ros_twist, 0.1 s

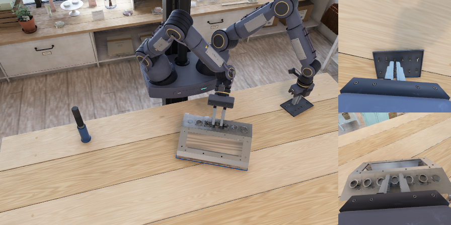R 489 3 128, 67 -36 -65, -47 -88 0, 24. L 392 488 29, 0 0 -100, -15 99 0, 6. Base. Camera 1204 -411 1092, -64 17 -75, 27 96 -1

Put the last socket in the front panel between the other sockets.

right_twist: {linear: {x: 0.002, y: 0.009, z: -0.001}, angular: {x: 0.00, y: 0.00, z: 0.00}}
right_gripper: {position: 0.000}
left_twist: {linear: {x: 0.000, y: 0.000, z: 0.000}, angular: {x: 0.00, y: 0.00, z: 0.00}}
left_gripper: {position: 0.008}
cmd_vel: {linear: {x: 0.000, y: 0.000}, angular: {z: 0.00}}
